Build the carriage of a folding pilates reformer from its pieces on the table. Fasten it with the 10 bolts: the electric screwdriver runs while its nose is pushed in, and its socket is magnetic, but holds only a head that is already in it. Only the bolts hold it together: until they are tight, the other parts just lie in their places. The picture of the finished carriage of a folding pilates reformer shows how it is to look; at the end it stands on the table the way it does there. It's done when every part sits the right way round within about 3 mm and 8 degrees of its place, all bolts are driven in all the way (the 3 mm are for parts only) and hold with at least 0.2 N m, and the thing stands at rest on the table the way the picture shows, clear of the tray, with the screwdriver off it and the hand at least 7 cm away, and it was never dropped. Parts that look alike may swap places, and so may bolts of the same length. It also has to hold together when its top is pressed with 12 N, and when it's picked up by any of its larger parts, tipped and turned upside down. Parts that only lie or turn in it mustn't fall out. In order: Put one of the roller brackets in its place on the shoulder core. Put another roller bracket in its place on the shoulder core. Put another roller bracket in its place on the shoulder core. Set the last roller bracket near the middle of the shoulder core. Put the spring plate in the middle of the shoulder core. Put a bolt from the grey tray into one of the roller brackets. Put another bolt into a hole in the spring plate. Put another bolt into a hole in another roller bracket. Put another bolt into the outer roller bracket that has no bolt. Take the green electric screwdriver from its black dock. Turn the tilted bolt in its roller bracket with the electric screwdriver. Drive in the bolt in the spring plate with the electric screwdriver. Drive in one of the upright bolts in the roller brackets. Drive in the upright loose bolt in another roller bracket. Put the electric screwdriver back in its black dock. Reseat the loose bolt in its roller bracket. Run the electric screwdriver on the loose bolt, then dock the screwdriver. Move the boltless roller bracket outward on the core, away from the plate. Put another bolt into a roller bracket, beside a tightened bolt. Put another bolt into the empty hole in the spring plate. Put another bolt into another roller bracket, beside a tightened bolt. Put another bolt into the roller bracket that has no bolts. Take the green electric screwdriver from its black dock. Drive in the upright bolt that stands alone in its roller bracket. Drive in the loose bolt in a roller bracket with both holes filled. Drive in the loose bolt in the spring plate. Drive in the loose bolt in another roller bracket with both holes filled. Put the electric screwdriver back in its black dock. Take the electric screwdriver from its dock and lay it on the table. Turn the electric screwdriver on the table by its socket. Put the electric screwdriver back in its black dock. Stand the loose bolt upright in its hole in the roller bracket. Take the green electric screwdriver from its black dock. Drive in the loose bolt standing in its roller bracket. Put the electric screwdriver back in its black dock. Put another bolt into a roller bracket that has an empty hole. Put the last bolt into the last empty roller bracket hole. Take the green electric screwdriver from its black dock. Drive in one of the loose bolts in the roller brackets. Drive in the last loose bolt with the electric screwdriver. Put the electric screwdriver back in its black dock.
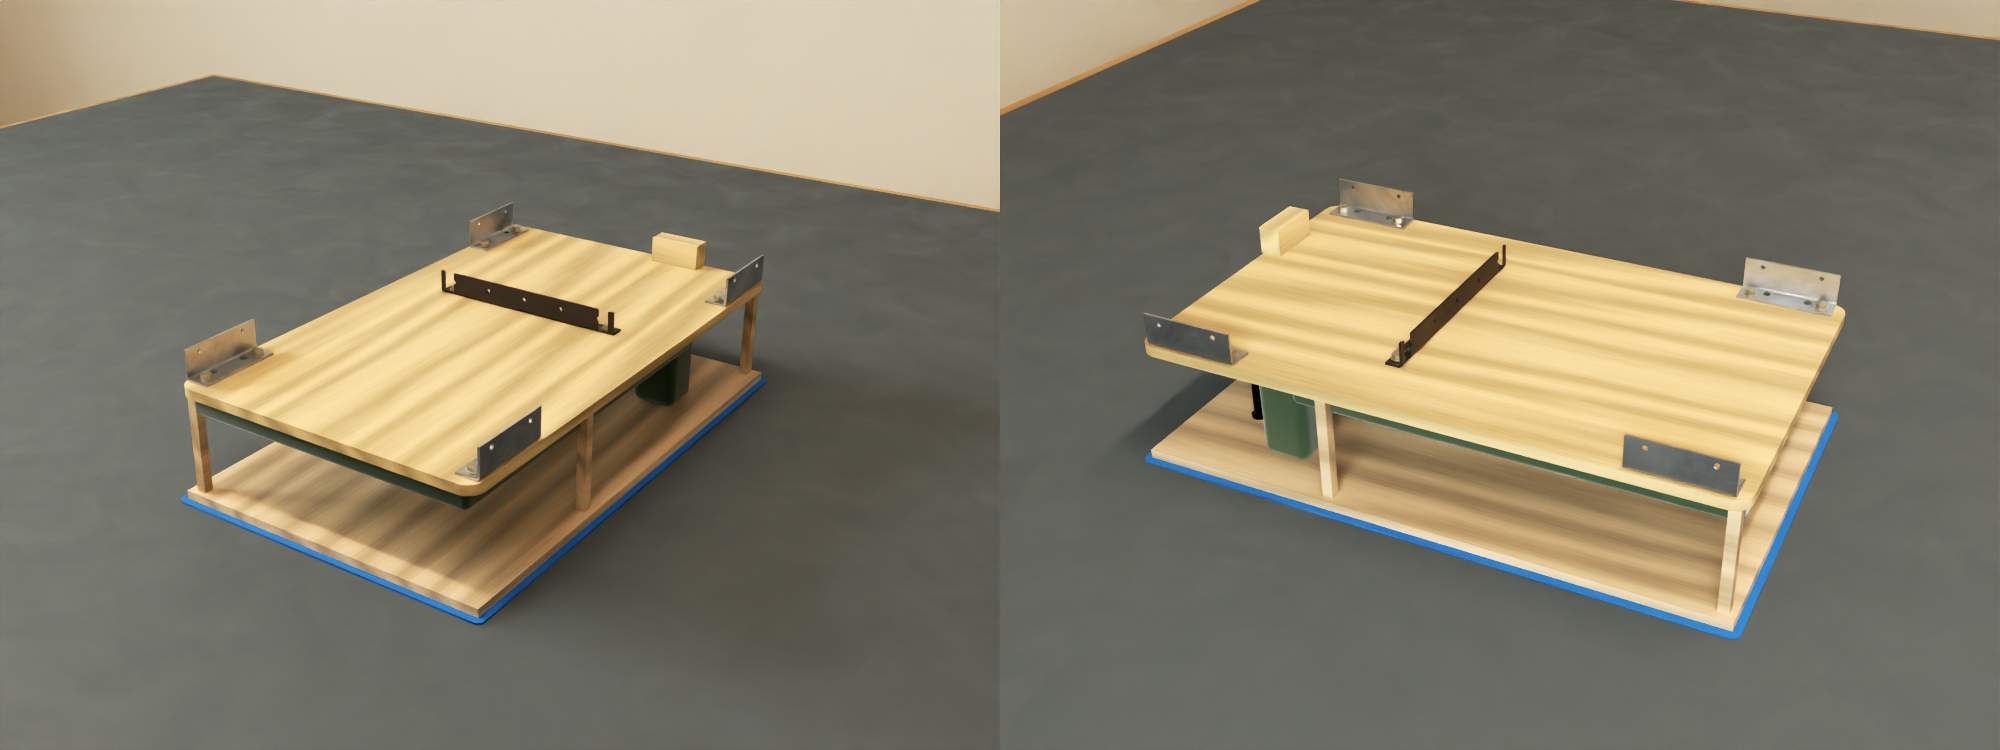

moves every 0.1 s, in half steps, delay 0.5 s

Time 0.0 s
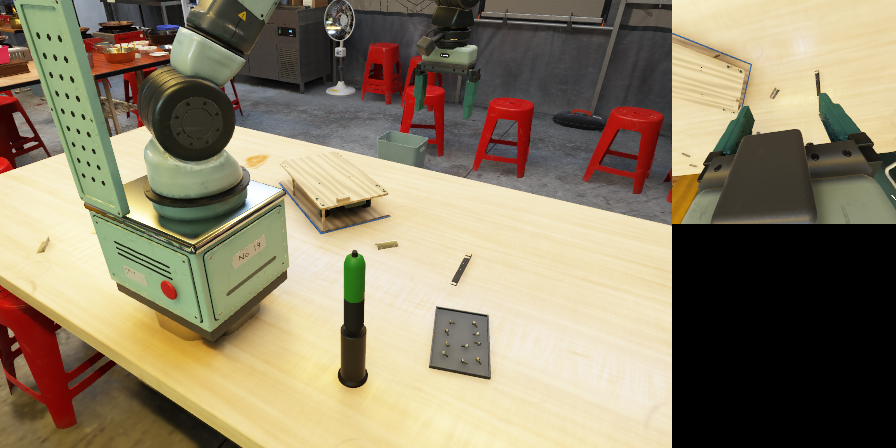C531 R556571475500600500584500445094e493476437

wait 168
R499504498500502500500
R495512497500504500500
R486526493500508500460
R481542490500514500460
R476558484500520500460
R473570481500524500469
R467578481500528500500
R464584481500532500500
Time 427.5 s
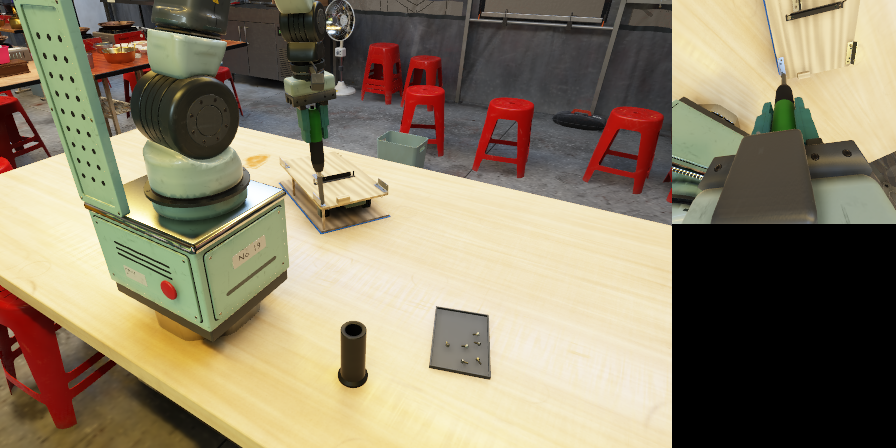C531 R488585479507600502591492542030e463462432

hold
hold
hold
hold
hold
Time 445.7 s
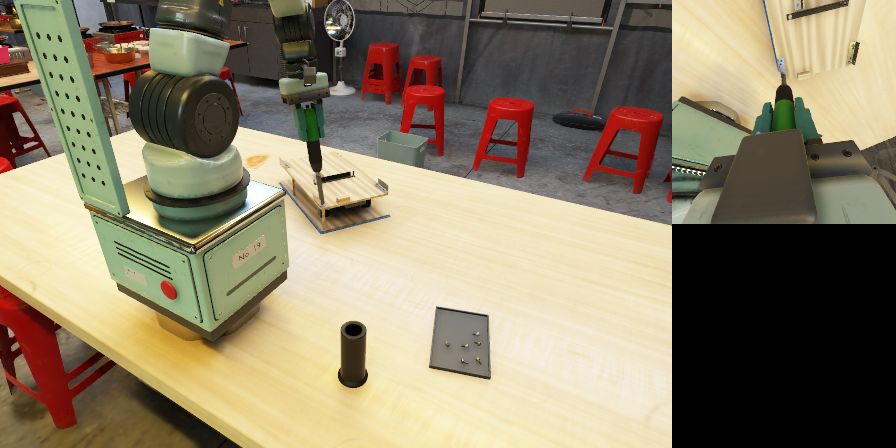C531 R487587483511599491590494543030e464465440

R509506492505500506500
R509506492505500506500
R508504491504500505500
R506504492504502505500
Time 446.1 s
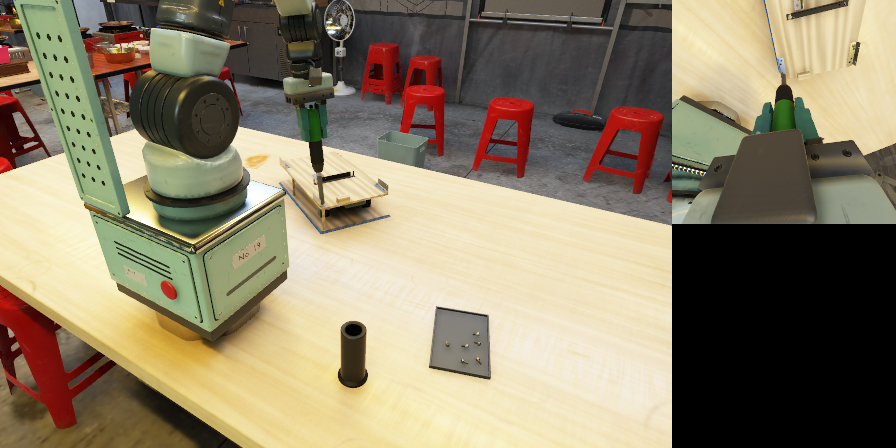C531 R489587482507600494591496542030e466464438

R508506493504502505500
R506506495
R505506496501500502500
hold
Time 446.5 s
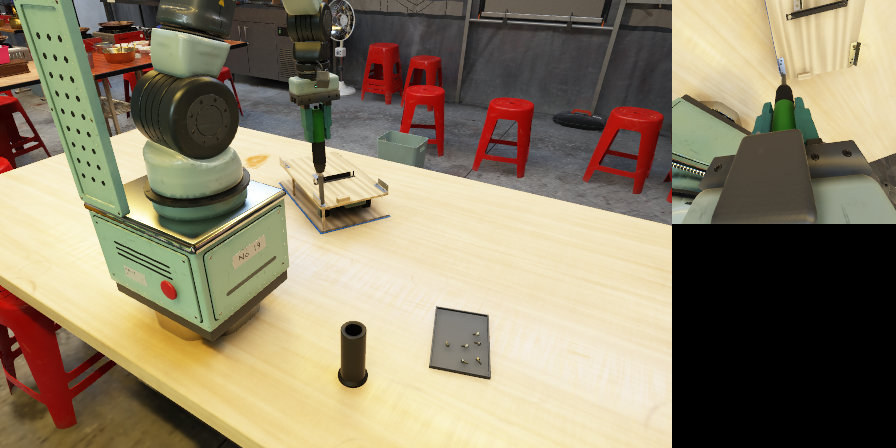C531 R490586481503600497591499542030e468464435

hold
hold
hold
hold
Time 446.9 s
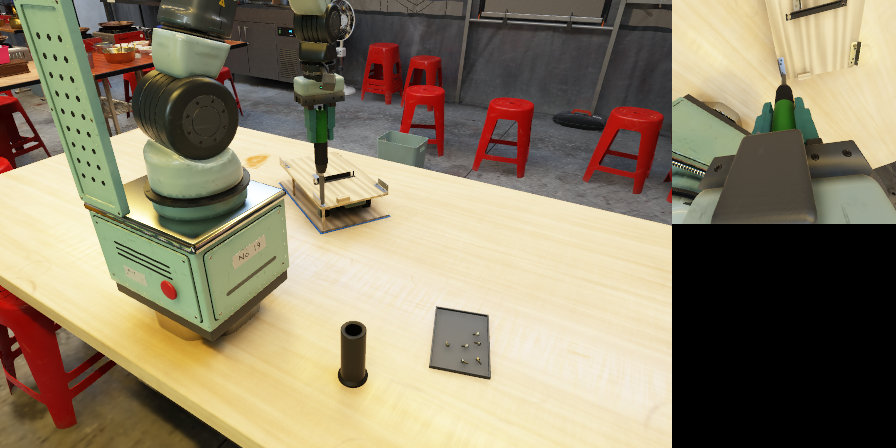C531 R492586480500600500591500542030e469464434

hold
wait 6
R500508497
hold
R500506500
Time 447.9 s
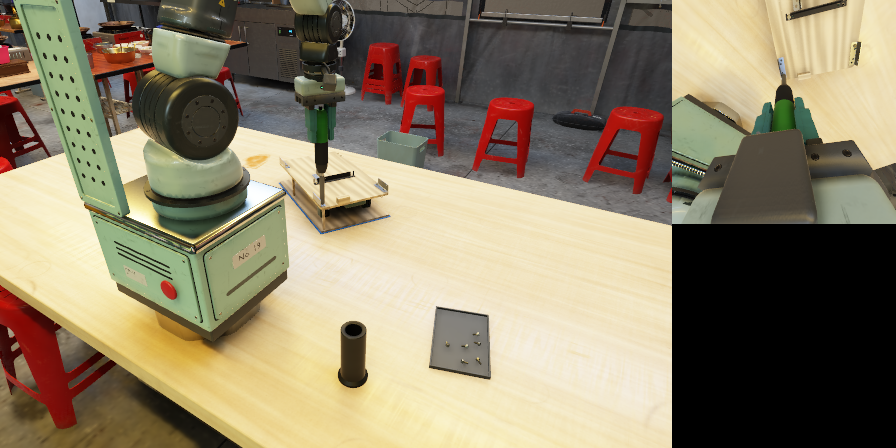C531 R492586480499600500591501542030e469464434

hold
hold
hold
hold
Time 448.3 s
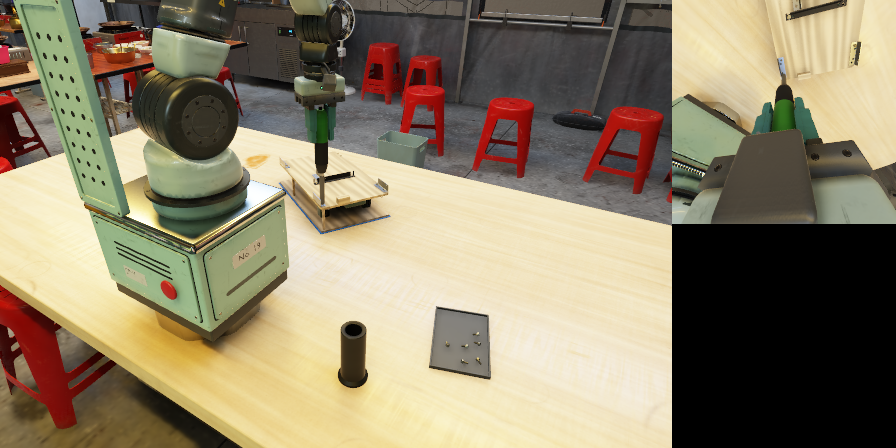C531 R492586479499600500591501542030e469464434

hold
hold
hold
hold
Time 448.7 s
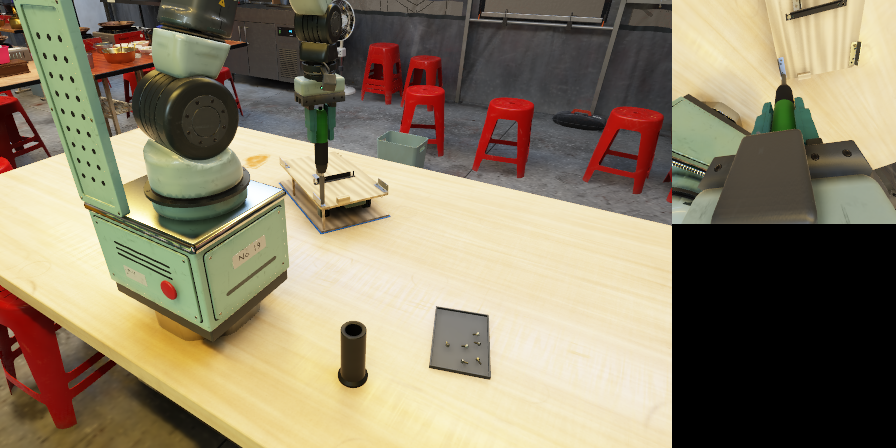C531 R492586480499600500591501542030e469464434

hold
hold
hold
hold
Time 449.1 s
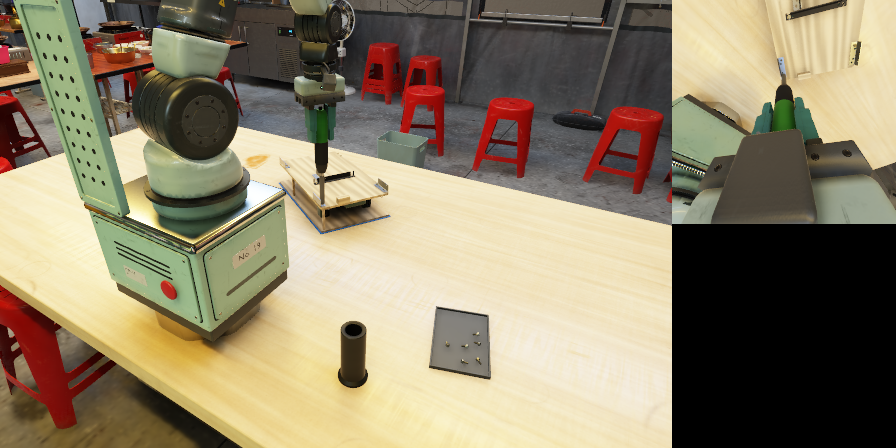C531 R492586479499600500591501541030e469464434

hold
hold
hold
hold
hold
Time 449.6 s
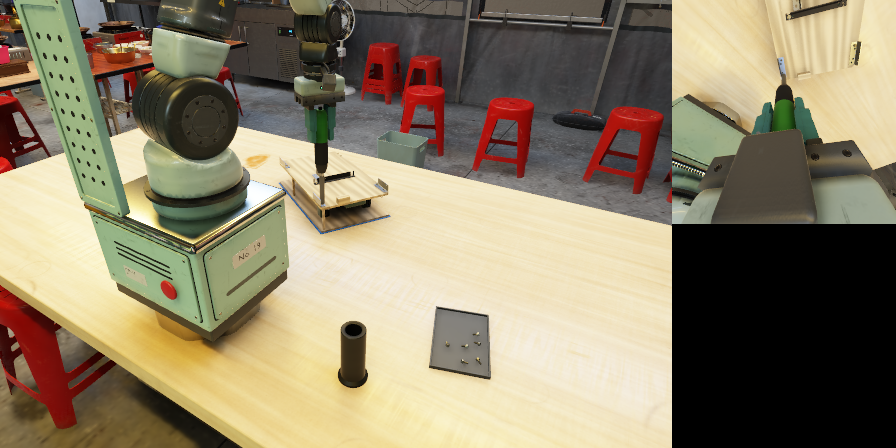C531 R492586480499600500591501541030e469464434

hold
R500506497
hold
hold
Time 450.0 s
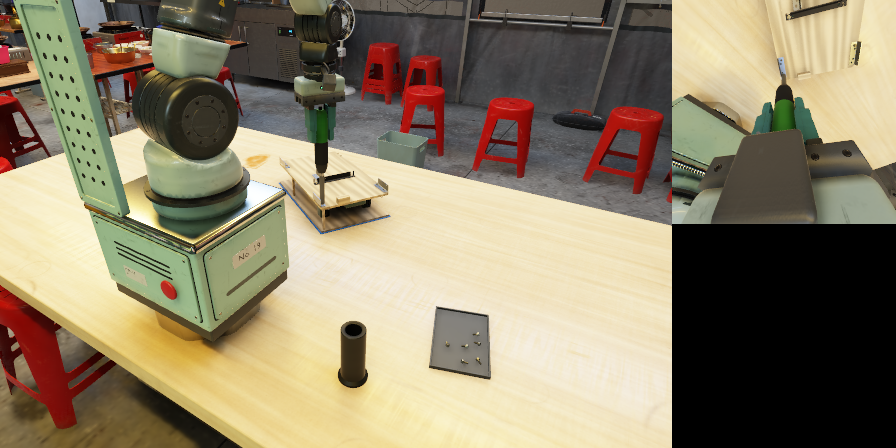C531 R492586479500600500591501541030e469464434

hold
hold
hold
hold
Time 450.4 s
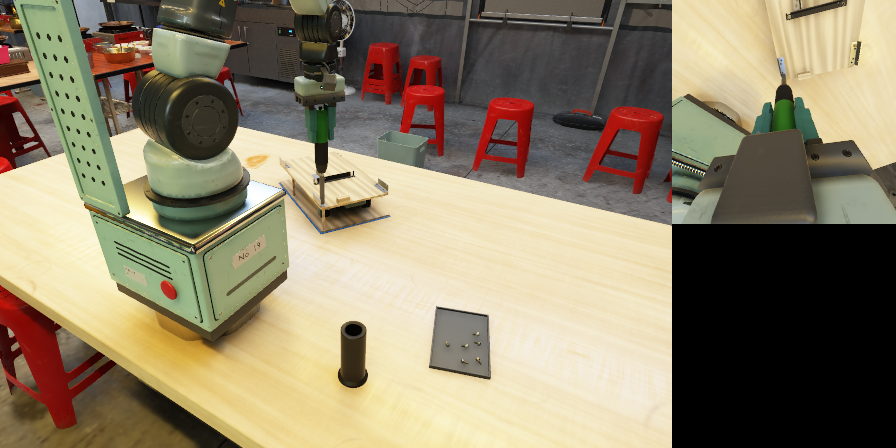C531 R492586479499600500591501541030e469464434

hold
hold
hold
hold
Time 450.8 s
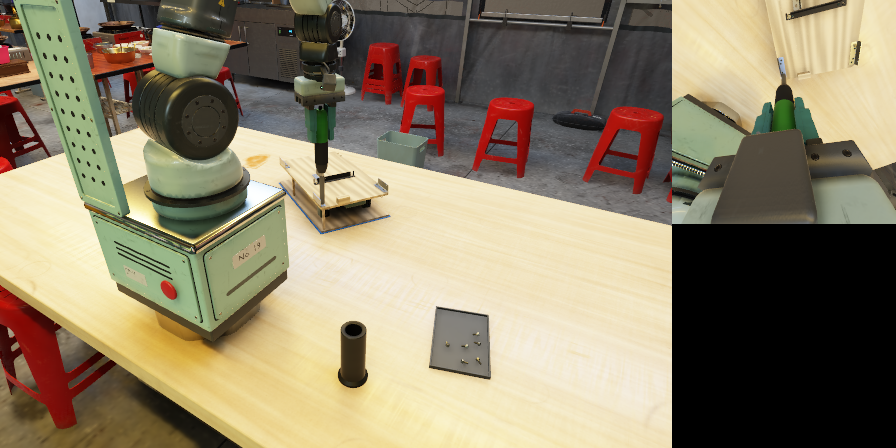C531 R492586479499600500591501541030e469464434

hold
hold
hold
hold
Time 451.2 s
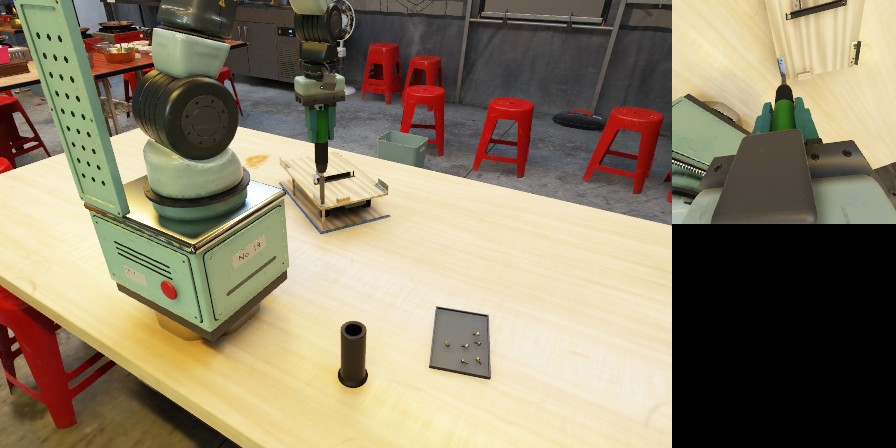C531 R492586479499600500591501541030e469464434

hold
hold
hold
hold
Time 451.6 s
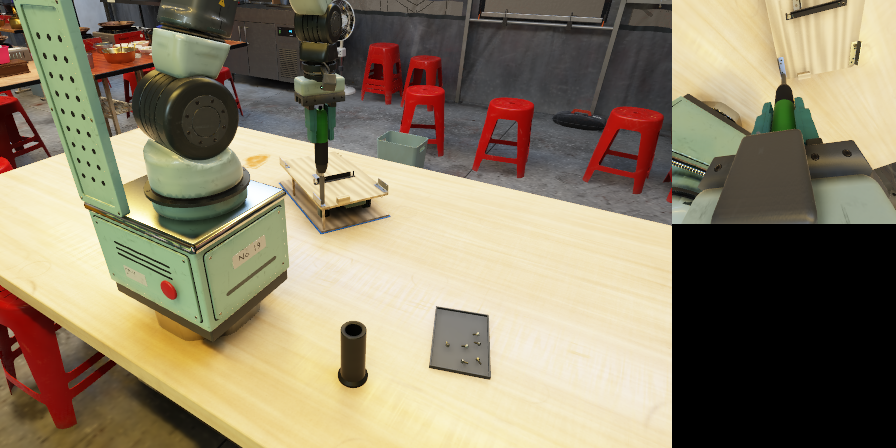C531 R492586479500600500591500541030e469464434

hold
hold
hold
hold
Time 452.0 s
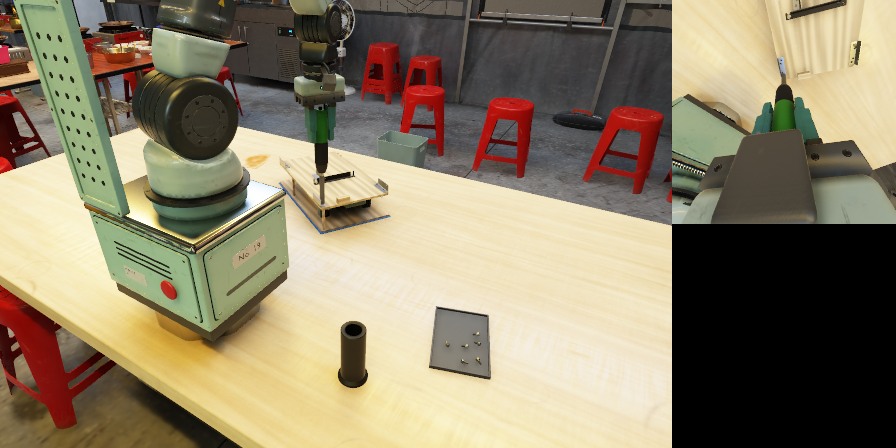C531 R492586479500600500591501541030e469464434

hold
hold
hold
hold
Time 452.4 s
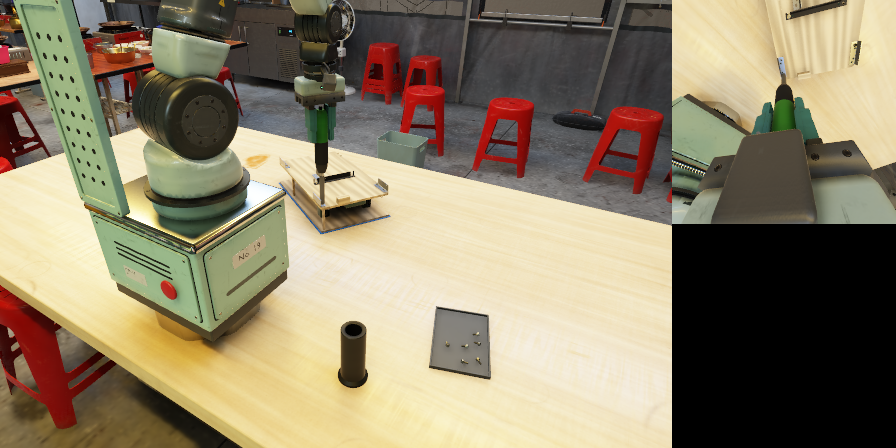C531 R492586479500600500591500541030e469464434

hold
hold
hold
hold
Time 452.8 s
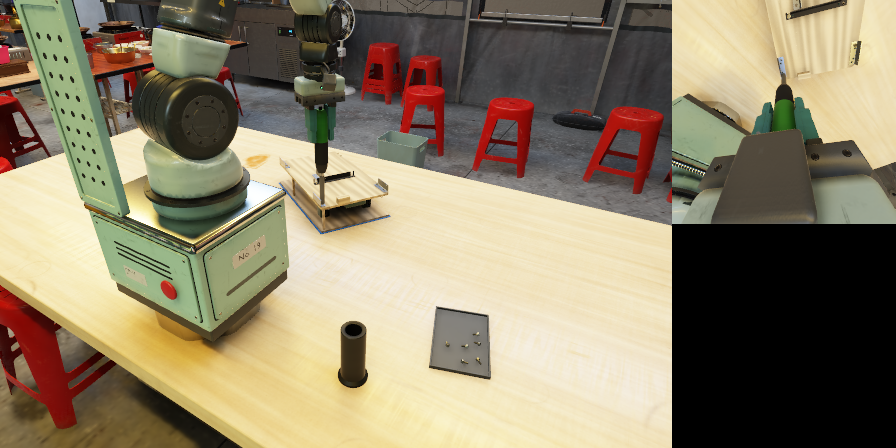C531 R492586479500600500591500542030e469464433

hold
hold
hold
hold
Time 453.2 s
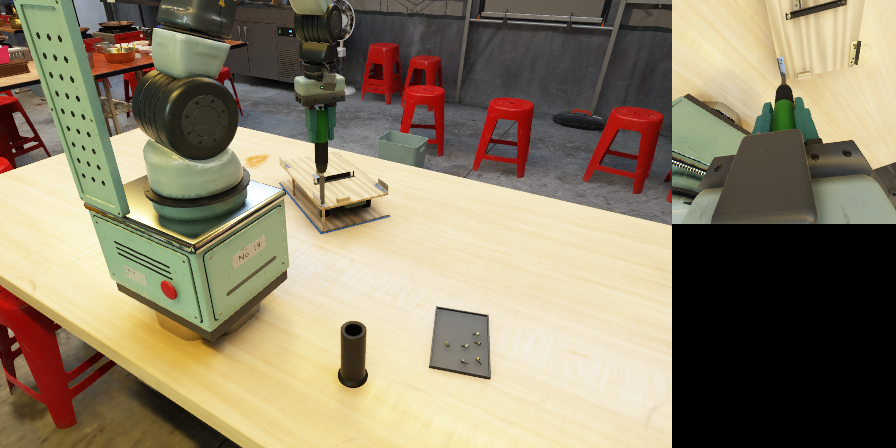C531 R492586479500600500591500541030e469464434

hold
hold
hold
hold
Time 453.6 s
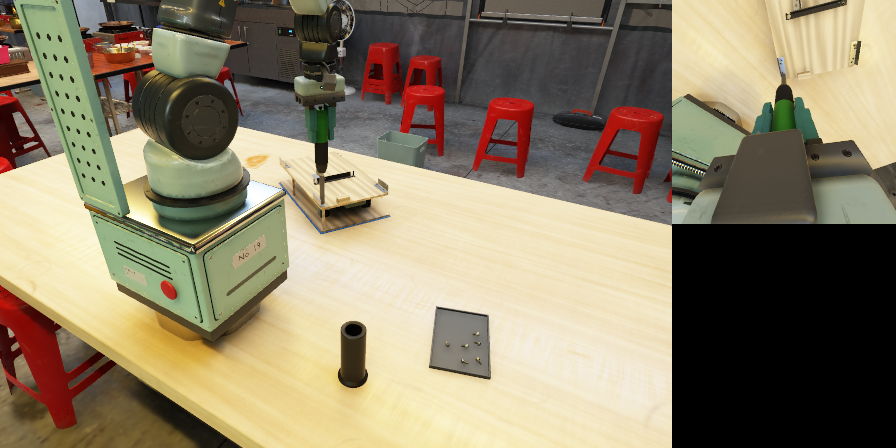C531 R492586479500600499591501541030e469464434

hold
hold
hold
hold
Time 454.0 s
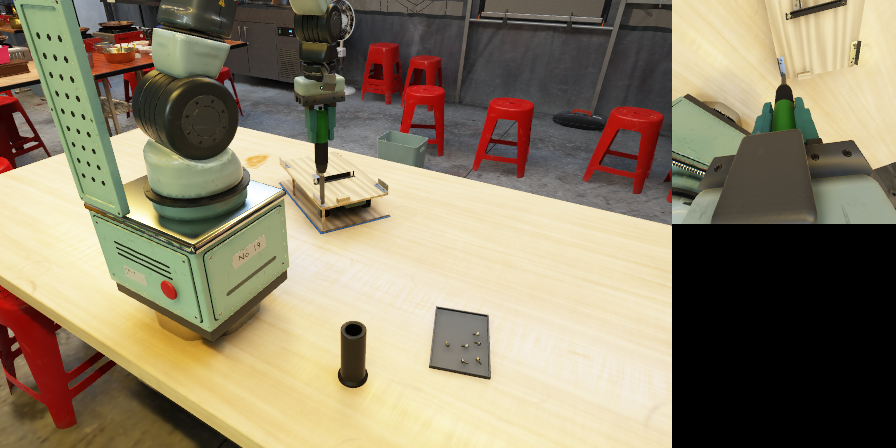C531 R492586479500600499591501542030e469464434

hold
hold
hold
hold
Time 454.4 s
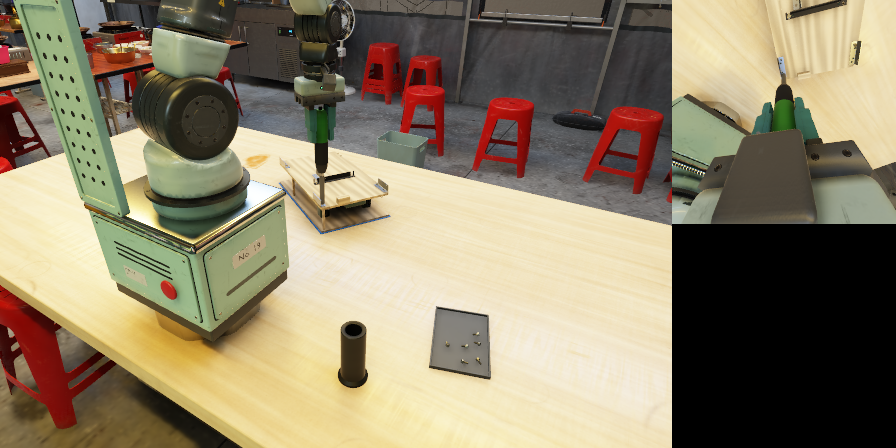C531 R492586479499600499591501541030e469464434

hold
hold
hold
hold
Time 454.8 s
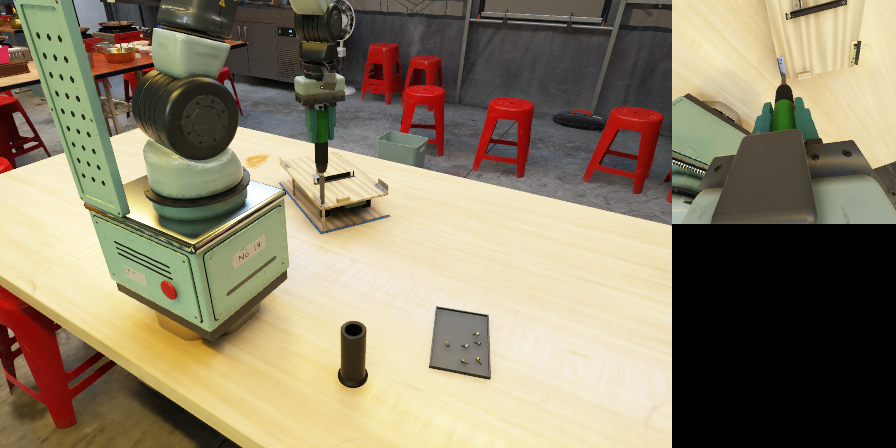C531 R492586479500600500591500541030e469464434

hold
hold
hold
hold
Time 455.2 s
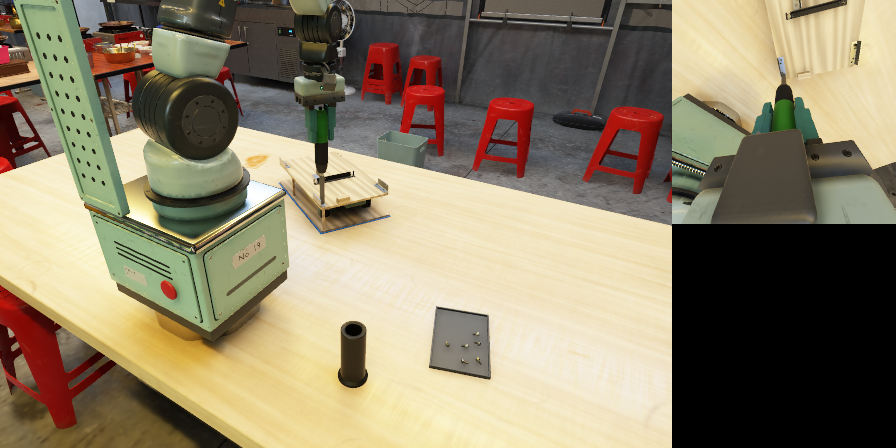C531 R492586479500600500591500541030e469464434

hold
hold
R500508500
R500506500
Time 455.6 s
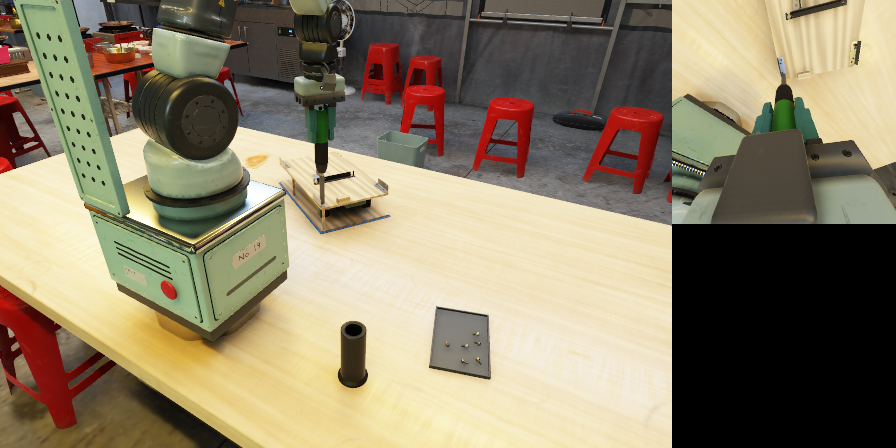C531 R492586479500600499591501541030e469464434

hold
R500504500
R502502499
R502500499
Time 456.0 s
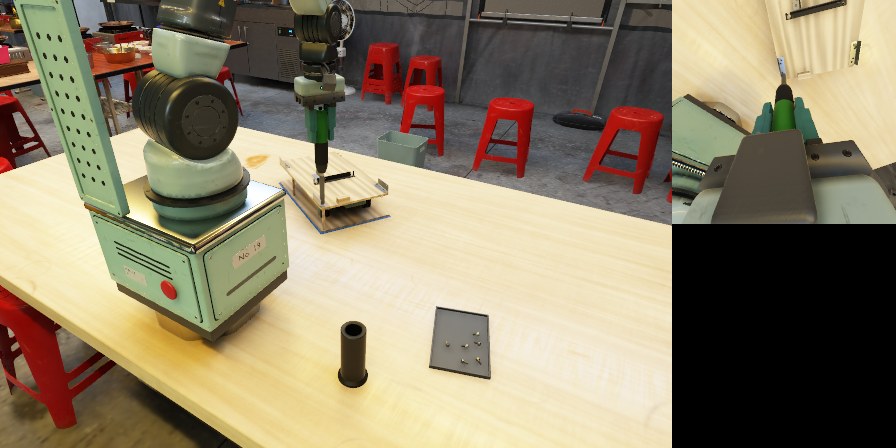C531 R492586479500600500591501541030e469464434

hold
R500502497
hold
R502500499
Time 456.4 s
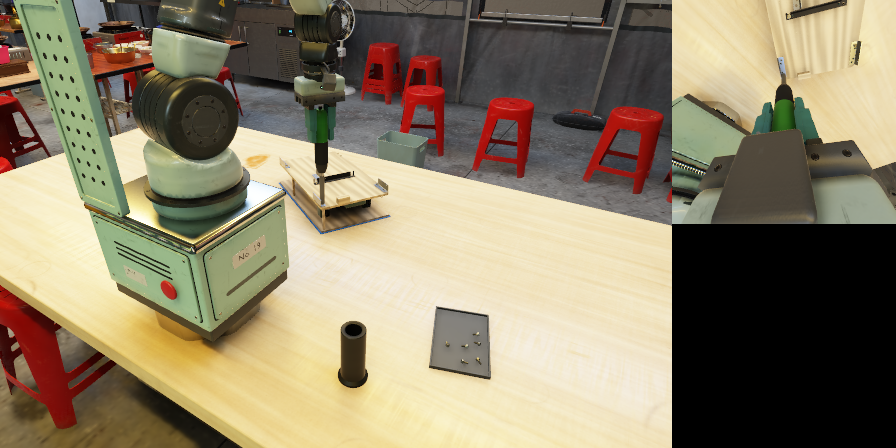C531 R492586479500600499591501541030e469464434

hold
R500500500
R500500497
R502500499
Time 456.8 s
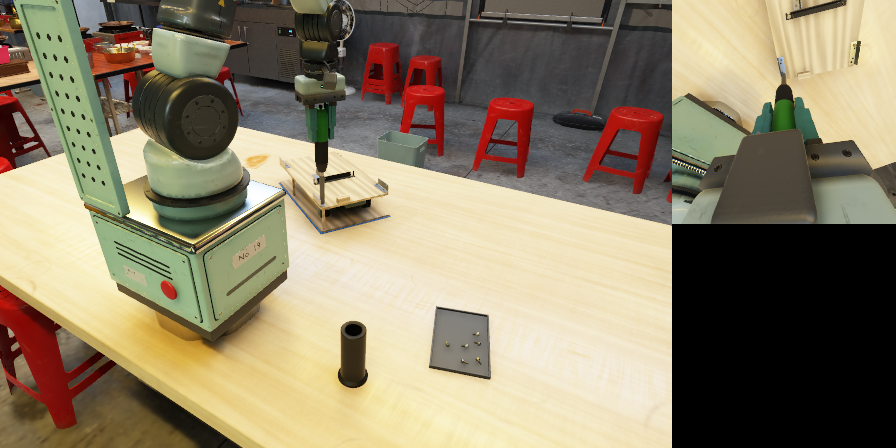C531 R492586479499600500591500541030e469464433

hold
hold
hold
R500498500
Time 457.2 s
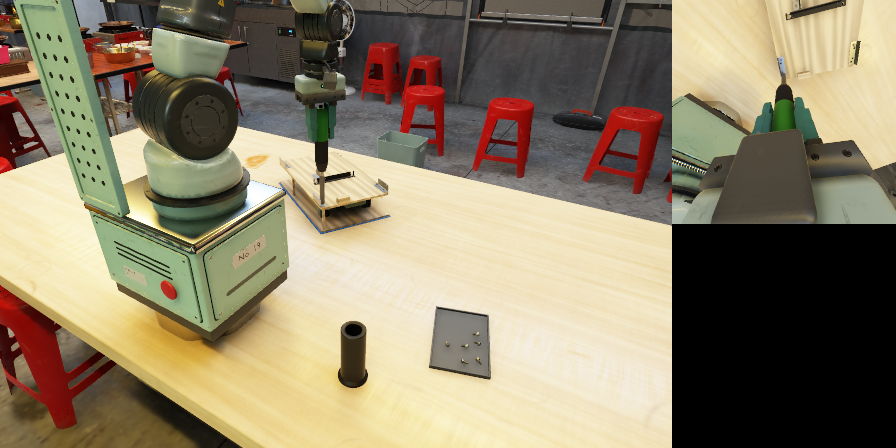C531 R492585479499600500591501541030e469464433

hold
hold
hold
hold
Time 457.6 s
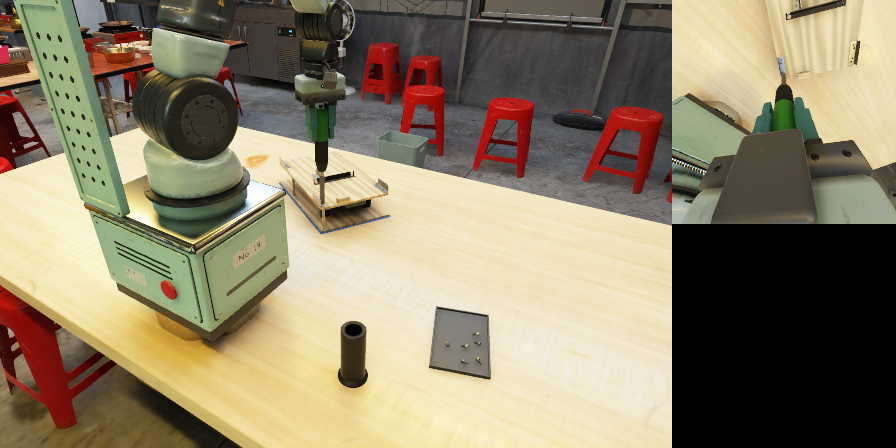C531 R492585479499600500591501541030e469464433

R502500499
hold
hold
hold
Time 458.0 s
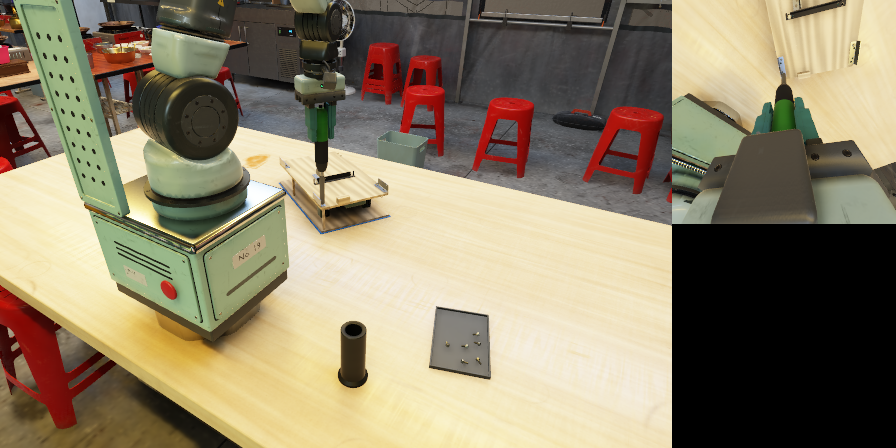C531 R492585479499600500591500541030e469464433

hold
hold
hold
hold
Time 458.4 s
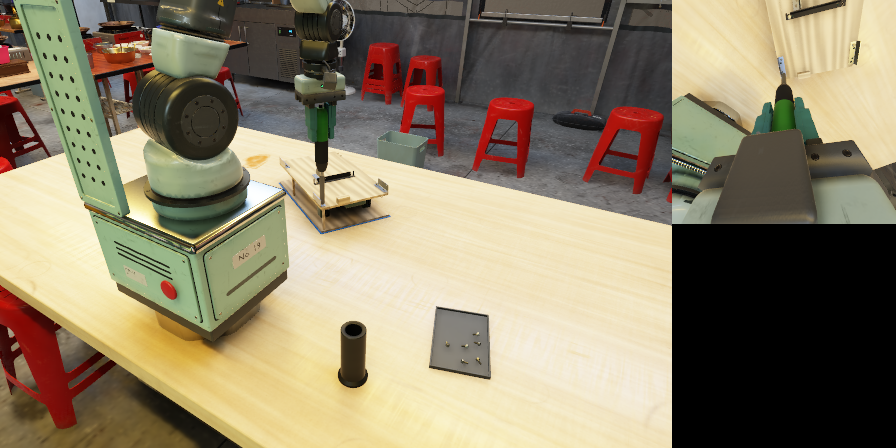C531 R492585479499600500591501542030e469464433

hold
hold
hold
hold
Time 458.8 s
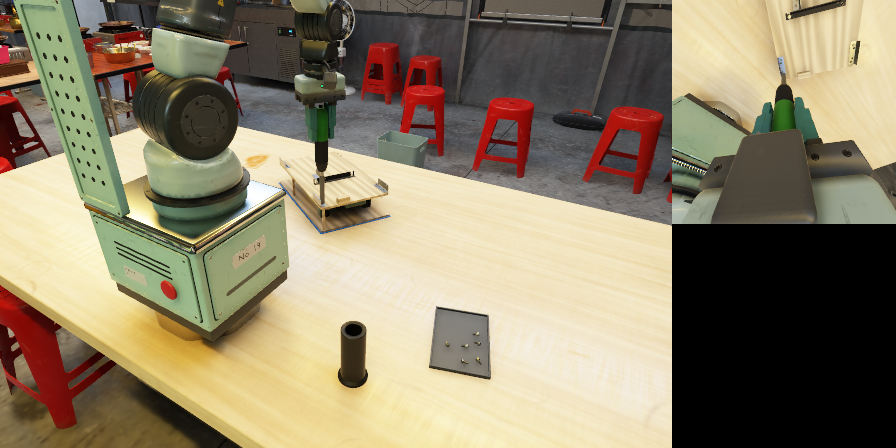C531 R492585479499600500591501542030e469464433

R500500497502500499500
hold
hold
hold
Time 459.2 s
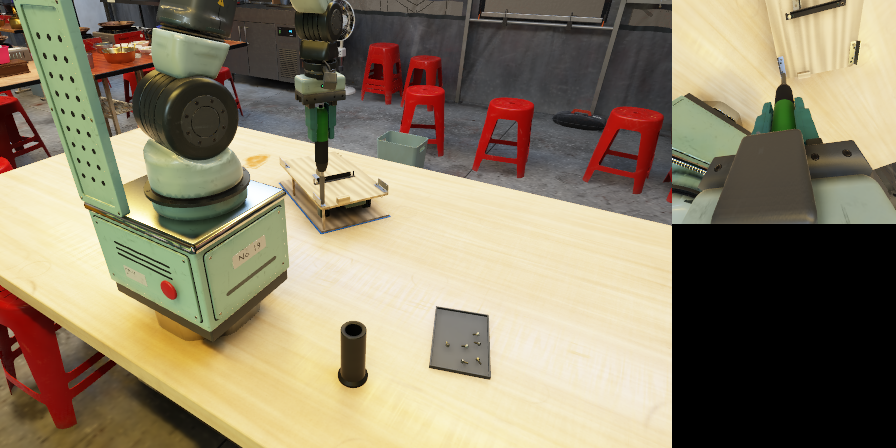C531 R492585479499600500591501541030e469464433

R500500500
hold
hold
hold
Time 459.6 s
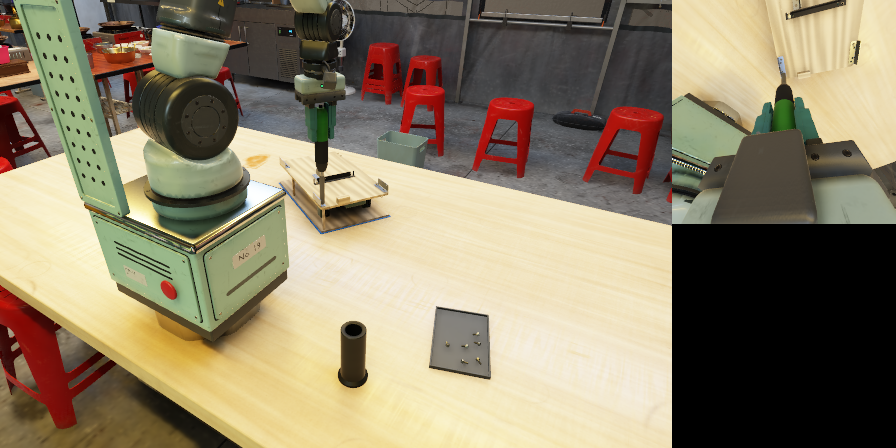C531 R492585479499600500591500542030e469464433

hold
hold
hold
hold
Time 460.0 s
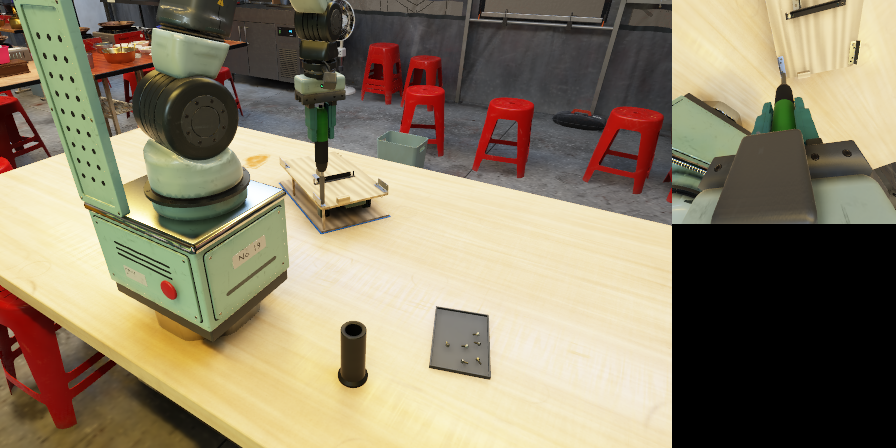C531 R492585479499600500591501542030e469464433

hold
hold
hold
hold
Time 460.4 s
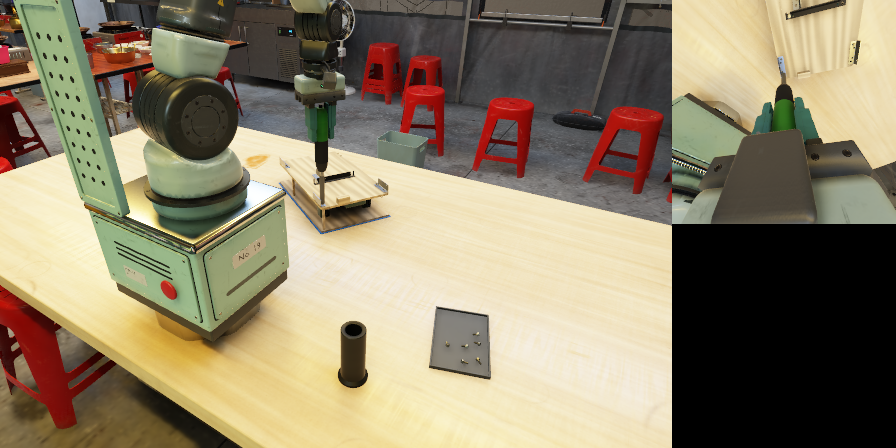C531 R492585479499600500591501542030e469464433

hold
hold
hold
hold
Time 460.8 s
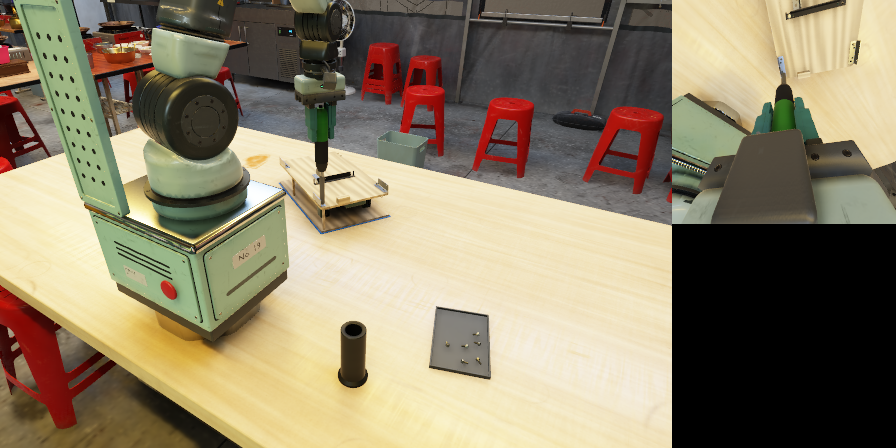C531 R492585479499600500591500542030e469464433

hold
hold
hold
hold
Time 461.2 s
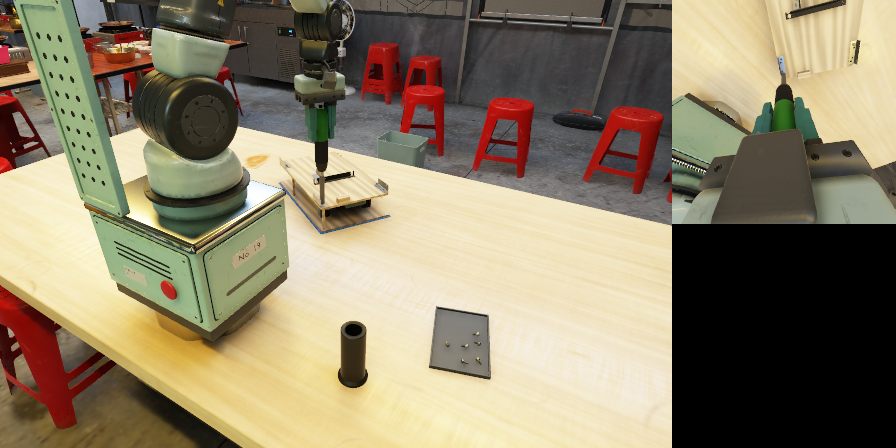C531 R492585479500600500591500542030e469464433

hold
hold
hold
hold
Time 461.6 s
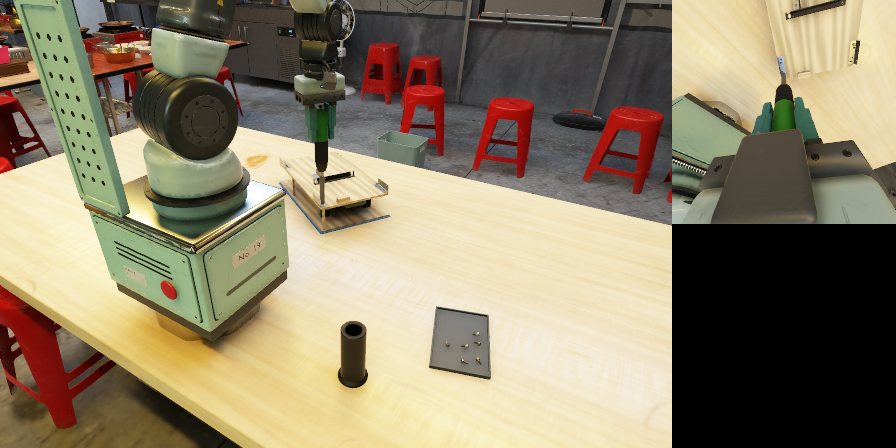C531 R492585479499600500591500542030e469464433

hold
hold
hold
hold
